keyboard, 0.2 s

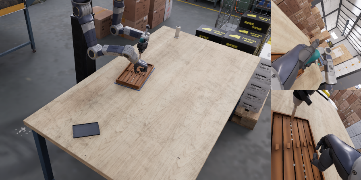R 106 1051 1518, 0 100 0, 88 0 47, 4, tips 18 33 106, 18 61 108, 6 44 75, -10 40 66, -21 39 60. L 67 895 1659, -75 -20 -63, -64 -5 77, 0, tips 65 -96 78, 21 -45 88, 5 -38 81, -11 -36 76, -30 -55 79. Base. Camera 1115, 4 62 78, 100 -7 0

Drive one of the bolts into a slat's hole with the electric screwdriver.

L> d9 r8
